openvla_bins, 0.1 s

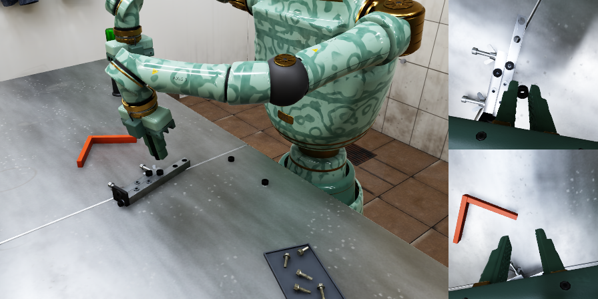R -238 -171 1167, 1 86 51, 79 -31 52, 34. L -147 4 979, 16 73 67, 81 30 -51, 16. Base. Camera 613, 0 -86 -51

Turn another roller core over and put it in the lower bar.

128 128 128 128 128 128 78 125 130 127 125 149 144 25 128 128 128
